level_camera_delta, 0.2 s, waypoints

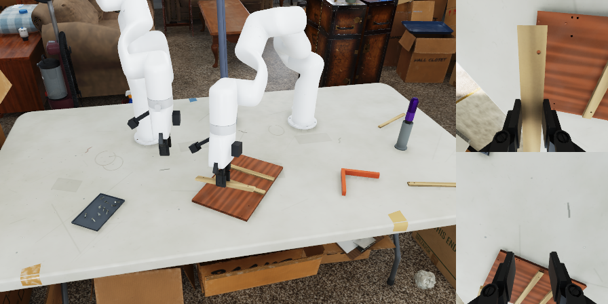R -204 695 1062, 0 100 0, -1 0 100, 41. L -15 732 941, 0 98 -17, 38 16 91, 23. Camera 861, 0 56 83, 100 0 0

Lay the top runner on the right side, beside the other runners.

R500500500500500500500 L502544512515508499477
